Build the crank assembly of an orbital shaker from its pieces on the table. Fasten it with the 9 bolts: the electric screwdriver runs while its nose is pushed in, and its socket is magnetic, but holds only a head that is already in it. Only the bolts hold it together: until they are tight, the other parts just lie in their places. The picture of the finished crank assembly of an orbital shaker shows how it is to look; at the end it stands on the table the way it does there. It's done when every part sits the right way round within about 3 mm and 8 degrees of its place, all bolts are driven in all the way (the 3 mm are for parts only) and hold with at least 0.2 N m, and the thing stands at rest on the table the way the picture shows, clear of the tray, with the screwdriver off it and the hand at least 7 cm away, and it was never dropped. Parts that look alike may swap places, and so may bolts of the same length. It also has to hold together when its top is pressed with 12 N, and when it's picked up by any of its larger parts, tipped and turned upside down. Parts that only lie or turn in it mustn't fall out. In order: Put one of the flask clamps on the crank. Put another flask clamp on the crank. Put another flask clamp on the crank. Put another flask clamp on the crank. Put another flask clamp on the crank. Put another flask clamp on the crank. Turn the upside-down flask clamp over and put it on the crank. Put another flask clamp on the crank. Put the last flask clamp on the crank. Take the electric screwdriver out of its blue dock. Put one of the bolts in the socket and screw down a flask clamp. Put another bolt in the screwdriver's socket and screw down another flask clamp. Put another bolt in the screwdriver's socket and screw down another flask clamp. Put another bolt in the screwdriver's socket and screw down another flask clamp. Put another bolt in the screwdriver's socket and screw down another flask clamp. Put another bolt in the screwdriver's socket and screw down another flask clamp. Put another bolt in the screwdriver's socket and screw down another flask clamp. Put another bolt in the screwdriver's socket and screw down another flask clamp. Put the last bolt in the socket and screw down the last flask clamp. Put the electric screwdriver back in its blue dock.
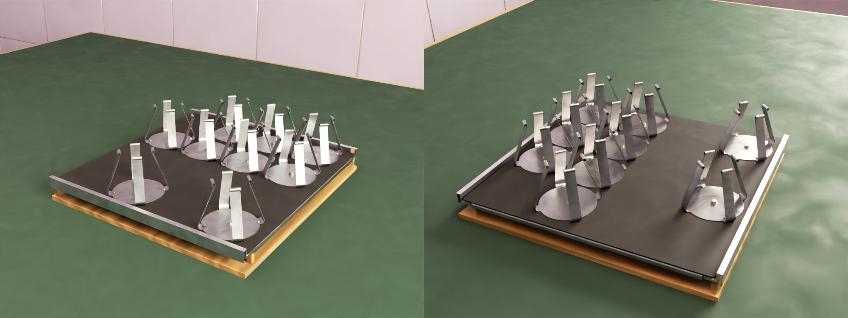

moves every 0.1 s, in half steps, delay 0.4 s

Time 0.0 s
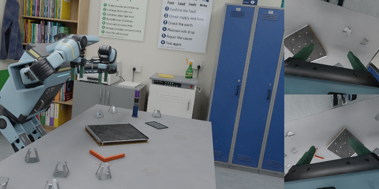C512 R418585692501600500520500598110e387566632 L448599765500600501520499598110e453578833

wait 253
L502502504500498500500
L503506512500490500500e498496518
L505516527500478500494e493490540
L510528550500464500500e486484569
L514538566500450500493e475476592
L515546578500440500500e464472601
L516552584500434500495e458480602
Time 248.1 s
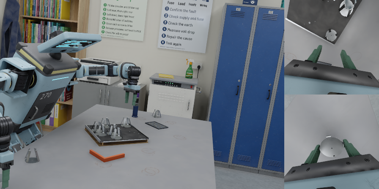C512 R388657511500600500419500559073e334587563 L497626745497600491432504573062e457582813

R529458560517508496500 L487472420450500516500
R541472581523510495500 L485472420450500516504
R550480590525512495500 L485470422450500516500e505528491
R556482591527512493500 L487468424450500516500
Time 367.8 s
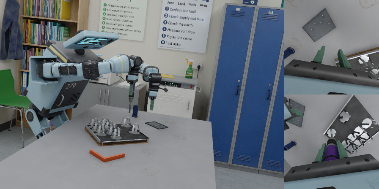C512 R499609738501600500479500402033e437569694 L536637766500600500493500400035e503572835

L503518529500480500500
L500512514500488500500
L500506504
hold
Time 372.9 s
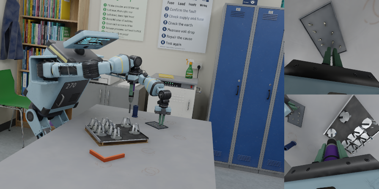C512 R499609738501600500479500402033e437569694 L556665775499600500600501507008e502589826

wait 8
L500502502
L498504504500496500500
L497508508500492500500
L499510510500488500500
L501512510500490500500
L499512508500492500500
L500510504
L500508500
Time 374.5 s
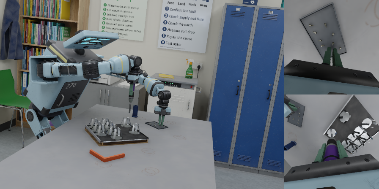C512 R499609738501600500479500402033e437569694 L555666776499600500599501511008e503589827

L500506500
L500504500
hold
hold
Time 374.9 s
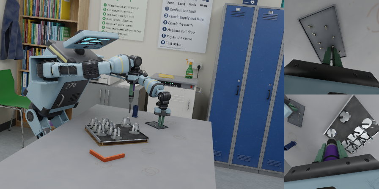C512 R499609738501600500479500402033e437569694 L556669777499600500599501516008e503590828

hold
hold
hold
hold
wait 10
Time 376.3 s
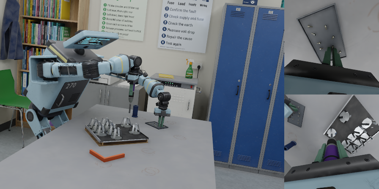C512 R499609738501600500479500402033e437569694 L555669777499600500599501516007e502591827

hold
hold
L500504500502500500493
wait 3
R498498502 L498502500
R493496509 L498498500
R484492518 L498490500
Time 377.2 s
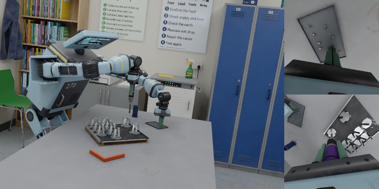C512 R499609738501600500479500402033e437569694 L556669777499600501599500516001e502591827

R466484532 L498478500498502502500
R451480545500502500500e493478493 L494470499496506502500
R441478558e492466499 L484470500492516501500
R436478565 L474472499488528501500e506474551
R432478569e499478510 L462480498482542500500
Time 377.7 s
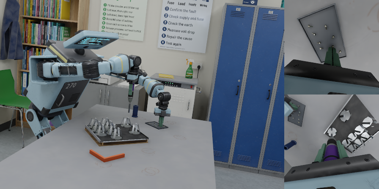C512 R497608740501600500479500402033e437568694 L555668777499600501599501516001e502590827

R432482563500502502500 L450494500478552501500e505502579
R441470558e498470516 L454478495470558497500
R446488546502502502500 L443500501472560497500
R464478534 L454480497469560490500
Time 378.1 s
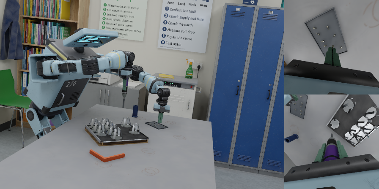C512 R485603752502600500478501402033e436563694 L553661777499600495600501504001e503584834

R479488522 L452486496469560488500e487504563
R493494509 L450486496469558486500
L448486498468556484500
R500500500 L446488498468554482500
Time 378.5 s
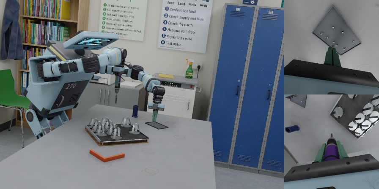C512 R472600764501600500477501403033e436560697 L542660777494597478593497463001e503586850

L446488496466554478500
L448488496467552474500
L450488496465550472500
L450486494465550470500
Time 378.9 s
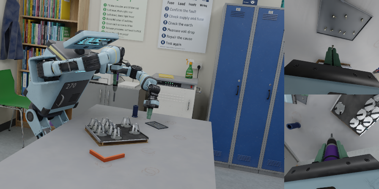C512 R470599767501600501477501403033e436558698 L531656776490591459567475430002e500588864

L450486494465546468500
L450486496464544466500
L450486498462544463500
L450488498462540461500
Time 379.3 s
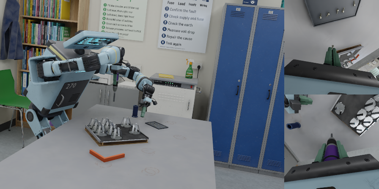C512 R470599767501600501477501403033e436558698 L520654775487580441530447421002e495592875

L448488500462538459500
L450486500463536457500
L452484498461532455500
L454484499461530453500
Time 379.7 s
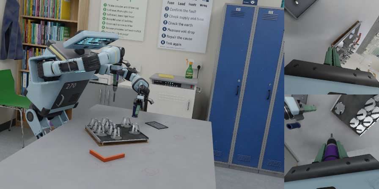C512 R470599767501600501477501403033e436558698 L509651774483566427488425435002e490596883

L452486500461528451500
L450484500460524449500
L450484498460522449500
L450484498460518449500
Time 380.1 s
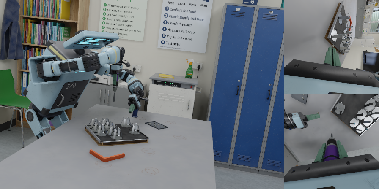C512 R470599767501600501477501403033e436558698 L500648774480551417454420461002e483601890

L450484500460516447500e462538516
L450484500460512447500
L452486498460510449500
L457490493465506456500
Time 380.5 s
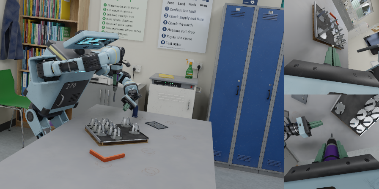C512 R470599767501600501477501403033e436558698 L488644774478530407420440499002e476607895

L463492486472502463500
L471494474483502476500
L479496469489502487500
L489498475
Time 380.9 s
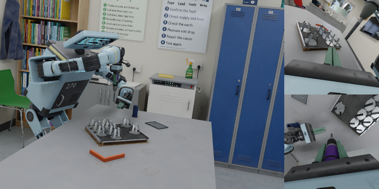C512 R470599767501600501477501403033e436558698 L477640774477510403405477521002e467617898

L494500485
L499500494
hold
hold
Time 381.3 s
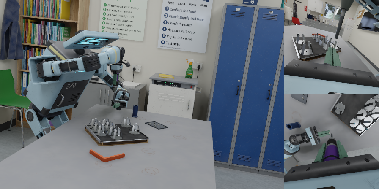C512 R470599767501600501477501403033e436558698 L471639769476500403403499524002e462626895

hold
hold
L498500500500500500509
hold
hold
